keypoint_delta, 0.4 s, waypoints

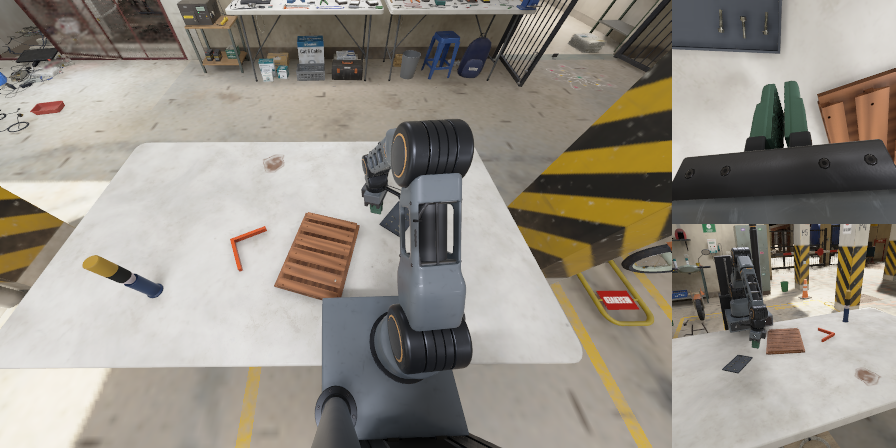R 147 649 494, 15 98 -15, -43 -8 -90, 6. Base. Camera 733, 0 83 55, 100 0 0

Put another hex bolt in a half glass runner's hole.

R496505463417501537427503546 B500500500
